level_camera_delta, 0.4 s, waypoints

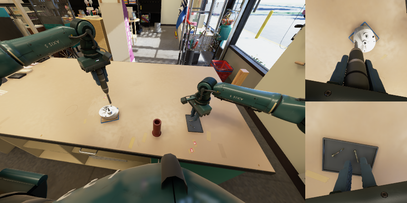R 227 472 371, 0 100 0, -32 0 95, 18. L -242 287 445, 0 100 0, -65 0 -76, 32. Base. Camera 509, 0 69 72, 100 0 0

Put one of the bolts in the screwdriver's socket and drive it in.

R500500500 L503506503500500500468 B500500500
